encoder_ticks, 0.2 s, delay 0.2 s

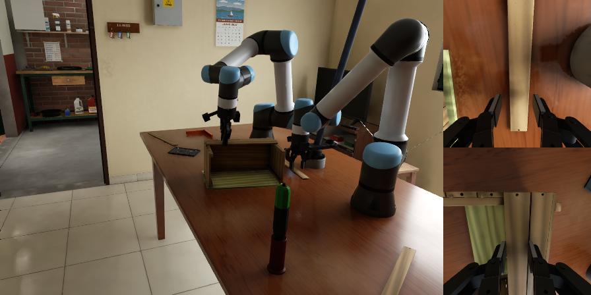R joints 36 20 89 101 99 -132, 474 -2 180, -3 -21 -98, -20 -96 22, 31. L joints 58 1 141 142 90 -38, 134 51 40, 0 0 -100, -100 9 0, 47. Camera 963 1176 561, -36 -88 -31, -93 37 2
2455,2279,3066,3199,3172,550,31,2705,2059,3648,3660,3070,1619,47

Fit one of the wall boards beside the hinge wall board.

2455,2280,3069,3204,3172,549,21,2705,2059,3648,3660,3070,1619,47
